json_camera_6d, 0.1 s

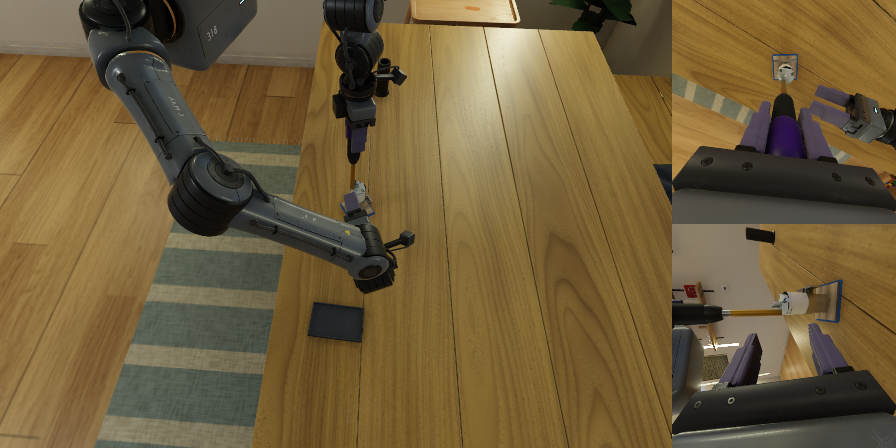R 43 -32 1014, -13 -59 80, 31 74 60, 60. L 41 -179 952, 0 58 81, 25 79 -56, 35. Base. Camera 918, 0 -58 -81
{"right": {"position": [0.043, -0.032, 1.014], "rotation": [0.943, -0.322, -0.085, 0.306, 0.741, 0.598], "gripper": 0.060}, "left": {"position": [0.041, -0.179, 0.952], "rotation": [0.969, -0.200, 0.145, 0.247, 0.789, -0.562], "gripper": 0.035}, "base": [0.000, 0.000, 0.000]}

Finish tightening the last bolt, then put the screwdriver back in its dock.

{"right": {"position": [0.042, -0.032, 1.014], "rotation": [0.943, -0.321, -0.085, 0.306, 0.740, 0.599], "gripper": 0.060}, "left": {"position": [0.041, -0.178, 0.953], "rotation": [0.972, -0.193, 0.136, 0.236, 0.791, -0.565], "gripper": 0.025}, "base": [0.000, 0.000, 0.000]}
